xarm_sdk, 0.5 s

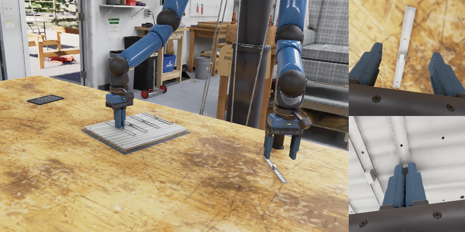R 534 -241 795, 0 1 -100, 98 -18 0, 7. L 473 361 827, 0 0 -100, 62 -79 0, 70. Base. Camera 1425 594 1244, -79 -52 -32, -56 83 5
right.set_servo_cartesian([534.4, -240.8, 794.6, -179.9, -0.9, 79.3])
right.set_gripper_position(61)
left.set_servo_cartesian([473.0, 361.2, 827.3, 179.7, 0.0, 38.1])
left.set_gripper_position(633)
base.move(0.0, 0.0, 0.0)

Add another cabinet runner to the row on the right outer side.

right.set_servo_cartesian([532.6, -240.5, 793.3, -179.9, -0.8, 79.3])
right.set_gripper_position(0)
